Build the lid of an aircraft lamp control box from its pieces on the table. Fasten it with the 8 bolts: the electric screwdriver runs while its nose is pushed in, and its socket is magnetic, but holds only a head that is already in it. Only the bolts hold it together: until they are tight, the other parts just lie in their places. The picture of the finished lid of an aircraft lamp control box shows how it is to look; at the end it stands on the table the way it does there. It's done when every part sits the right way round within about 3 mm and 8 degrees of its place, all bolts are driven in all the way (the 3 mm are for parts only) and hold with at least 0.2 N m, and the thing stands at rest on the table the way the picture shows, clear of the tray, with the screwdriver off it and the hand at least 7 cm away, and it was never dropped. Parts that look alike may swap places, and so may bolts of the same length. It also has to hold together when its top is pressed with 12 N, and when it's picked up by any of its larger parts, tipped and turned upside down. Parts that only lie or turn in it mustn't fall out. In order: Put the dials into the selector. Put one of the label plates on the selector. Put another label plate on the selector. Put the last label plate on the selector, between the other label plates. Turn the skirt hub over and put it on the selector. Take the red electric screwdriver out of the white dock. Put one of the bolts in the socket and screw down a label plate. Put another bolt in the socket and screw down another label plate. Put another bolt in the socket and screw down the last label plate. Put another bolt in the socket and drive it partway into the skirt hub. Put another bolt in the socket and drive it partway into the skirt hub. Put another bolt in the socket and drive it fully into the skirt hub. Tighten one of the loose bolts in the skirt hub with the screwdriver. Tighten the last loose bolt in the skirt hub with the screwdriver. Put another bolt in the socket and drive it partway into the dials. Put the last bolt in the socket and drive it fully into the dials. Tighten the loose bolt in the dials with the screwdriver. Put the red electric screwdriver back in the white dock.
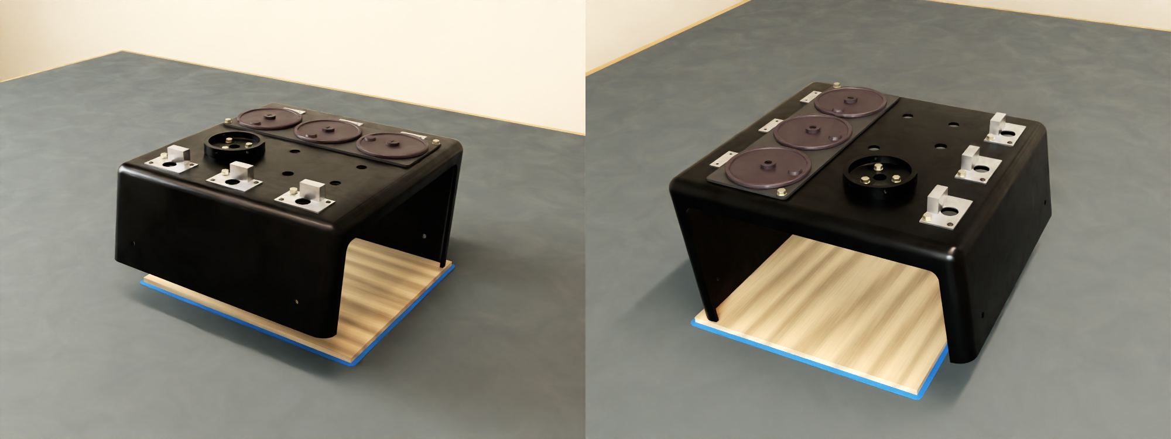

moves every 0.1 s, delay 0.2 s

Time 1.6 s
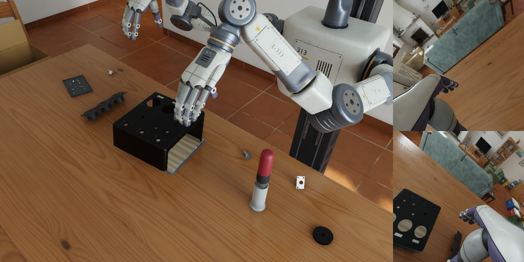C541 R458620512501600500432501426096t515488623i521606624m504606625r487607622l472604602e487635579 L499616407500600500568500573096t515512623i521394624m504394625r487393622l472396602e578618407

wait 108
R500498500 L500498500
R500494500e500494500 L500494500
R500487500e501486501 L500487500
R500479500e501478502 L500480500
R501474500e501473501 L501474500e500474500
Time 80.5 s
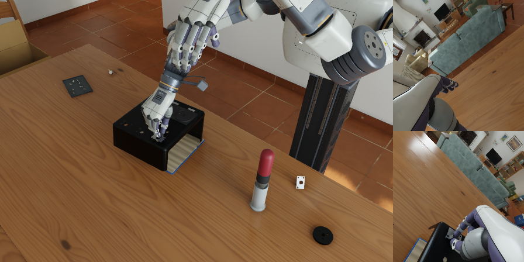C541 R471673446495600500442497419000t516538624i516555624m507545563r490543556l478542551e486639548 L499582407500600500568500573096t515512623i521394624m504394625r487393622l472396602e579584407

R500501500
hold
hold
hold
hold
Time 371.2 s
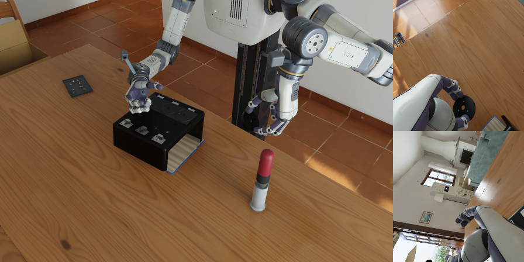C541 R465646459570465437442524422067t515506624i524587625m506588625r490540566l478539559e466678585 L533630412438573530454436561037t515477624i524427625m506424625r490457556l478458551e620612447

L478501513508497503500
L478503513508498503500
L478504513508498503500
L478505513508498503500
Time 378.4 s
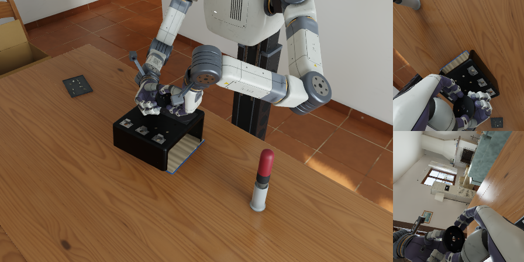C541 R474642450570465437442524422050t515513625i524578625m506578625r490540566l479539559e459674579 L477640446428536559458409504037t515477624i524427625m506424625r490457556l478458551e574632441

Rr500500497l500500498
Rr500500497l500500498
Rt501512498m500494499r500500497l500500498
Rr500500497l500501498
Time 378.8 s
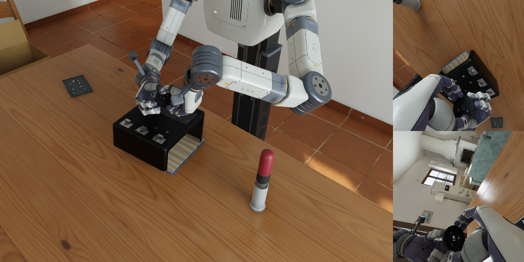C541 R474642450570465437442524422048t515514625i524578625m506577625r490540562l479539556e459674579 L477640446428536559458409504037t515477624i524427625m506424625r490457556l478458551e574632441

Rl500501498 Lt500495499m500504499l500500501
Rr500501498l500501498 Lt500501500i500498500m500501500r500500503
Lt500507500i500494500m500497500r501504506l501502505
Rl500501499 Lt500509500i500493500m500496500r501504507l501503507
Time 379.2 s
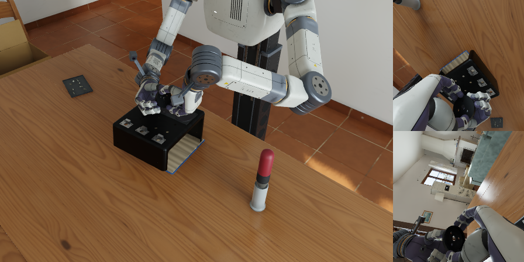C541 R474642450570465437442524422048t515514624i524578625m506577625r491540558l479540553e459674579 L477640446428536559458409504037t515477624i524427625m506424625r490457556l478458551e574632441

Rr499501499 Lm500496500r500502506
Rl500501499 Ll500501504
Rr499501499
Rr500502499 Lr500500502
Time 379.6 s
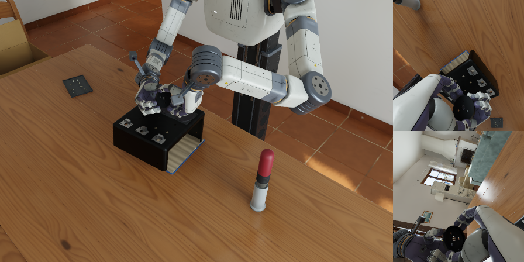C541 R474642450570465437442524422048t515514624i524577625m506577625r490541557l479541551e459674579 L477640446428536559458409504050t515486624i524420625m506420625r490460564l479461558e574632441

L501499499
L504498497
L509495492
L515492487e512492497
L517491485
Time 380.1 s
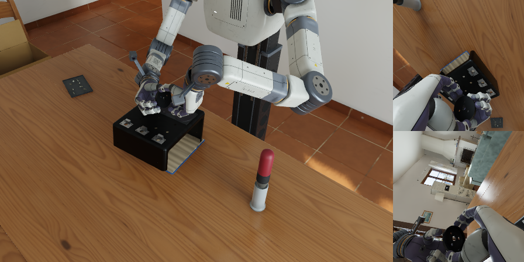C541 R474642450570465437442524422048t515514624i524577625m506577625r490543556l478542551e459674579 L478639445428536559458409504051t515486624i524420625m506420625r490460566l479461559e575631441

L516493487
L511495491
hold
hold
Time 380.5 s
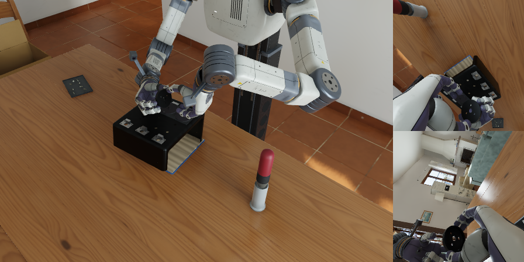C541 R474642450570465437442524422048t515514624i524577625m506577625r490543556l478542551e459674579 L485636440428536559458409504051t515486624i524420625m506420625r490460566l479461559e579629440

hold
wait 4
Rt502512499
hold
hold
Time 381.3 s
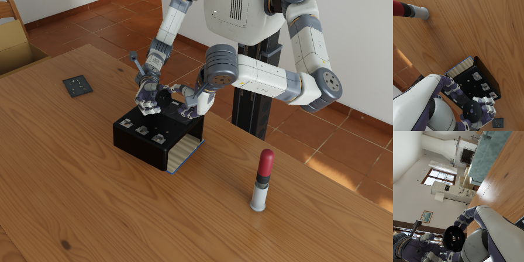C541 R474642450570465437442524422048t515514624i524577625m506577625r490543556l478542551e459674579 L485636439428536559458409504051t515486624i524420625m506420625r490460566l479461559e580628440

Rt501513499
Rm500495499
hold
hold
Rt500512499
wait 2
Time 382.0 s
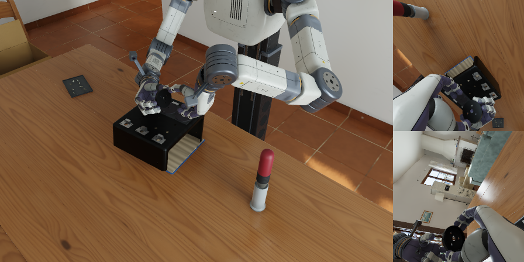C541 R474642450570465437442524422048t516514625i524577625m506577625r490543556l478542551e459674579 L485636439428536559458409504051t515486624i524420625m506420625r490460566l479461559e580628440

hold
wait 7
R500500500500499502500
R498500501500498504500
R496501503500496508500
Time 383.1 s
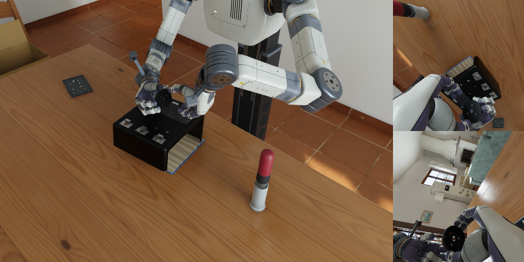C541 R474642450570465437442524422048t515514625i524577625m506577625r490543556l478542551e459674579 L485636439428536559458409504051t515486624i524420625m506420625r490460566l479461559e580628440

R493502505500493514500
R491502507499490520500
R489503508499489525500
R489503509500488527500
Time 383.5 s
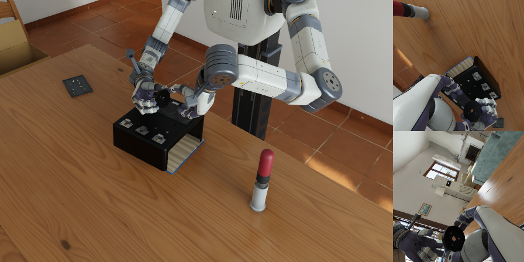C541 R472643452579476443445516418048t515514625i524577625m506577625r490543556l478542551e454672579 L485636439428536559458409504051t515486624i524420625m506420625r490460566l479461559e580628440

R489503510500487528500
R489503510500487527500
R490503509500487528500
R491503509500487528500
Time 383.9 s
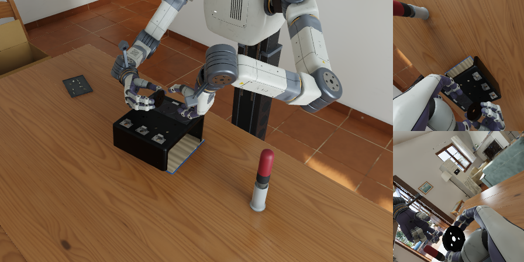C541 R468646456590508458458496409048t515514625i524577625m506577625r490543556l478542551e445666578 L485636439428536559458409504051t515486624i524420625m506420625r490460566l479461559e580628440

R491503509500487528500
R491504509500487527500
R492504510500487527500
R492504510500487528500
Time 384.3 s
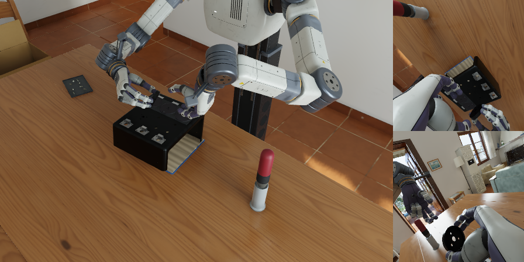C541 R464649461586543474479484404048t515514625i524577625m506577625r490543556l478542551e436657576 L485636439428536559458409504051t515486624i524420625m506420625r490460566l479461559e580628440

R493504510500487528500
R494503510500487527500
R494503510500487527500
R493504510500487527500
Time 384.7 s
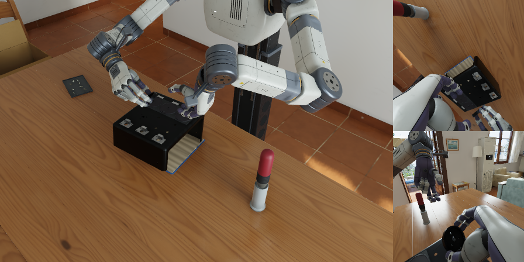C541 R460653465566574488505480402048t515514625i524577625m506577625r490543556l478542551e429648573 L485636439428536559458409504051t515486624i524420625m506420625r490460566l479461559e580628440

R494505510499487527500i498493499
R495506510499487527500
R495507510500488526500
R496509509500490523500t501513498
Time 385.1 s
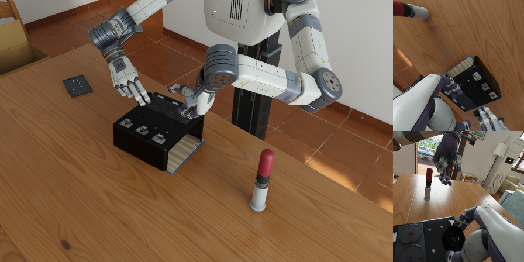C541 R456655470535594497529486406048t515514625i524577625m506577625r490543556l478542551e425640571 L485636439428536559458409504051t515486624i524420625m506420625r490460566l479461559e580628440

R497511507500492518500i500493499
R498510504500494512500
R499508502500497506500
R500506501
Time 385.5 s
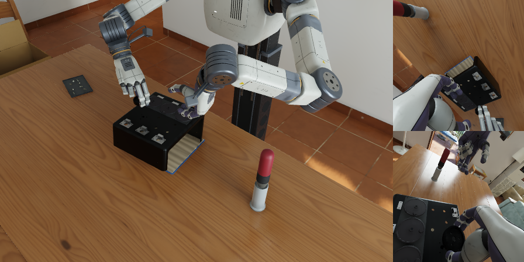C541 R453660473506600499545497411048t515514624i524577625m506577625r490543556l478542551e423635571 L485636439428536559458409504051t515486624i524420625m506420625r490460566l479461559e580628440

hold
R500501500
hold
hold
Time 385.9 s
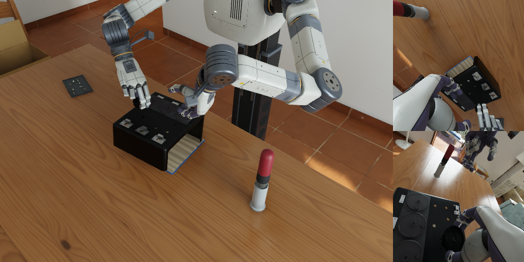C541 R453662474503600500546498411048t515514624i524577625m506577625r490543556l478542551e423636571 L485636439428536559458409504051t515486624i524420625m506420625r490460566l479461559e580628440

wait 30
R500502500
R500504500
R500509500
R500513499
R500517499500500501500
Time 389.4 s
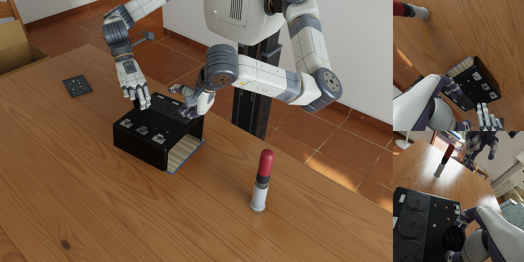C541 R453663474503600499546498411048t515514624i524577625m506577625r490543556l478542551e423636571 L485636439428536559458409504051t515486624i524420625m506420625r490460566l479461559e580628440

R501518500
R501517500e501504502
R500514500
R500510500
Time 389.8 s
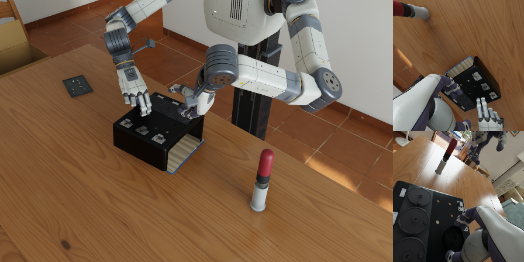C541 R453670473502600500546499411048t515514624i524577625m506577625r490543556l478542551e424639572 L485636439428536559458409504051t515486624i524420625m506420625r490460566l479461559e580628440

R500508500
R500505500
R500503500
R500502500
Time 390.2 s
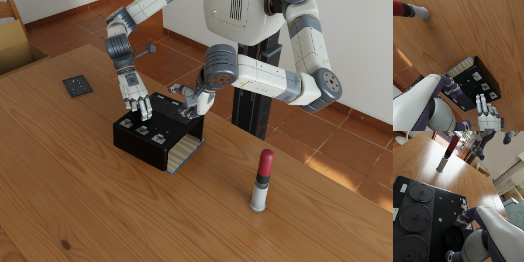C541 R453674473502600499546498411048t515514624i524577625m506577625r490543556l478542551e424640573 L485636439428536559458409504051t515486624i524420625m506420625r490460566l479461559e580628440

hold
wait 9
Rt500512499
hold
hold
